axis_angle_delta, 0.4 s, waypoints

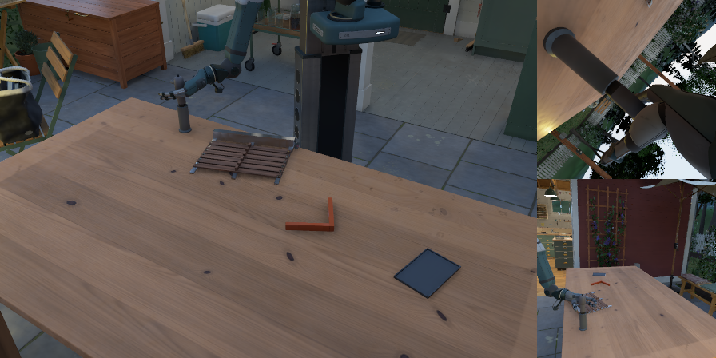R 163 -700 160, -44 -89 -12, 90 -43 -8, 95, tips 15 -8 124, 21 101 125, 4 102 125. Base. Camera 1869 -764 880, -81 20 -55, 25 97 -1

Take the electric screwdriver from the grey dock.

position: -0.5 -0.7 -0.1; rotation: -0.15 -0.03 -0.99 0.4; gripper: 9.4; thumb: 0.0 0.0 0.0; index: 0.0 -0.1 0.0; middle: 0.0 0.0 0.0
